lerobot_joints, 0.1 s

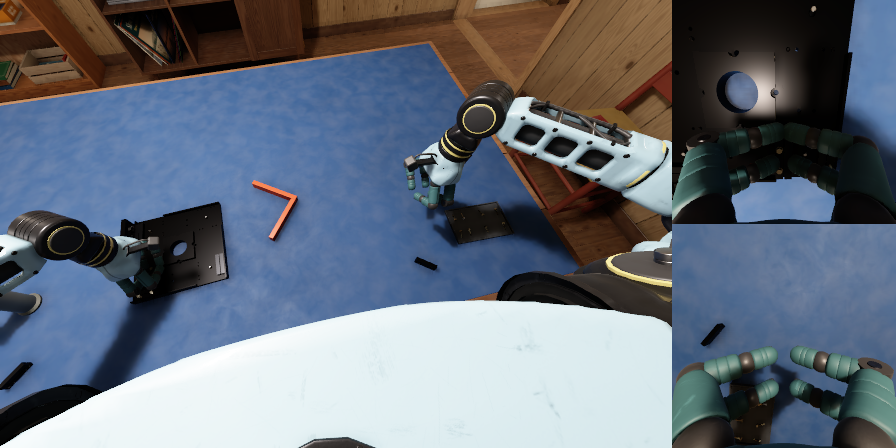R joints 36 74 -48 121 83 -80 36, 381 -265 865, -2 20 -98, 100 10 0, 10, tips 19 -13 109, 19 13 109, -19 13 109, -19 -13 109. L joints 36 82 -64 112 78 -63 33, 368 350 777, 1 -12 -99, -100 -6 0, 0, tips 19 6 108, 19 -6 108, -19 -12 110, -19 12 110. Torso joints 681. Base. Camera 113 -14 1360, 43 -10 -90, -22 -97 0
{"right_j1.pos": 35.5, "right_j2.pos": 74.1, "right_j3.pos": -47.5, "right_j4.pos": 121.2, "right_j5.pos": 83.0, "right_j6.pos": -80.5, "right_j7.pos": 35.7, "right_grip.pos": 9, "right_thumb_x.pos": 18.6, "right_thumb_y.pos": -12.9, "right_thumb_z.pos": 108.9, "right_index_x.pos": 18.6, "right_index_y.pos": 13.2, "right_index_z.pos": 109.5, "right_middle_x.pos": -18.6, "right_middle_y.pos": 13.0, "right_middle_z.pos": 109.0, "right_ring_x.pos": -18.6, "right_ring_y.pos": -13.1, "right_ring_z.pos": 109.4, "left_j1.pos": 35.8, "left_j2.pos": 81.5, "left_j3.pos": -64.5, "left_j4.pos": 112.3, "left_j5.pos": 77.9, "left_j6.pos": -62.9, "left_j7.pos": 33.4, "left_grip.pos": 0, "left_thumb_x.pos": 18.6, "left_thumb_y.pos": 5.8, "left_thumb_z.pos": 108.3, "left_index_x.pos": 18.6, "left_index_y.pos": -6.3, "left_index_z.pos": 108.2, "left_middle_x.pos": -18.6, "left_middle_y.pos": -11.8, "left_middle_z.pos": 109.6, "left_ring_x.pos": -18.6, "left_ring_y.pos": 11.5, "left_ring_z.pos": 110.0, "t1.pos": 681.0, "forward.pos": 0.0, "left.pos": 0.0, "turn_left.pos": 0.0}

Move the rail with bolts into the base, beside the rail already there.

{"right_j1.pos": 35.5, "right_j2.pos": 74.1, "right_j3.pos": -47.5, "right_j4.pos": 121.2, "right_j5.pos": 83.0, "right_j6.pos": -80.5, "right_j7.pos": 35.6, "right_grip.pos": 9, "right_thumb_x.pos": 18.6, "right_thumb_y.pos": -12.9, "right_thumb_z.pos": 108.8, "right_index_x.pos": 18.6, "right_index_y.pos": 13.2, "right_index_z.pos": 109.4, "right_middle_x.pos": -18.6, "right_middle_y.pos": 12.6, "right_middle_z.pos": 109.1, "right_ring_x.pos": -18.6, "right_ring_y.pos": -13.0, "right_ring_z.pos": 109.5, "left_j1.pos": 35.5, "left_j2.pos": 81.0, "left_j3.pos": -64.7, "left_j4.pos": 111.8, "left_j5.pos": 77.4, "left_j6.pos": -62.4, "left_j7.pos": 33.4, "left_grip.pos": 0, "left_thumb_x.pos": 18.6, "left_thumb_y.pos": 3.4, "left_thumb_z.pos": 106.6, "left_index_x.pos": 18.6, "left_index_y.pos": -2.9, "left_index_z.pos": 106.1, "left_middle_x.pos": -18.6, "left_middle_y.pos": -6.2, "left_middle_z.pos": 105.9, "left_ring_x.pos": -18.6, "left_ring_y.pos": 6.5, "left_ring_z.pos": 106.0, "t1.pos": 681.1, "forward.pos": 0.0, "left.pos": 0.0, "turn_left.pos": 0.0}
